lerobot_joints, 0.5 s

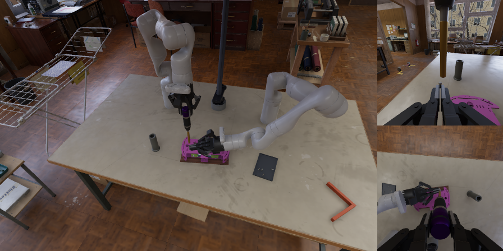R joints 23 34 -27 51 15 98 -39, 501 -29 1132, 1 -1 -100, 7 -100 1, 31. L joints -23 69 -42 120 72 -41 13, 499 -7 898, 25 -95 -20, -97 -25 0, 2. Camera 1136 250 1712, -66 -28 -69, -32 94 -8
{"right_j1.pos": 22.9, "right_j2.pos": 34.1, "right_j3.pos": -26.7, "right_j4.pos": 50.5, "right_j5.pos": 15.4, "right_j6.pos": 98.0, "right_j7.pos": -39.5, "right_grip.pos": 37, "left_j1.pos": -22.5, "left_j2.pos": 68.6, "left_j3.pos": -41.8, "left_j4.pos": 119.5, "left_j5.pos": 72.2, "left_j6.pos": -41.2, "left_j7.pos": 12.6, "left_grip.pos": 2}

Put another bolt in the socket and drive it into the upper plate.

{"right_j1.pos": 22.4, "right_j2.pos": 34.8, "right_j3.pos": -26.5, "right_j4.pos": 52.4, "right_j5.pos": 15.5, "right_j6.pos": 95.7, "right_j7.pos": -39.3, "right_grip.pos": 17, "left_j1.pos": -22.5, "left_j2.pos": 68.6, "left_j3.pos": -41.8, "left_j4.pos": 119.5, "left_j5.pos": 72.2, "left_j6.pos": -41.2, "left_j7.pos": 12.6, "left_grip.pos": 0}
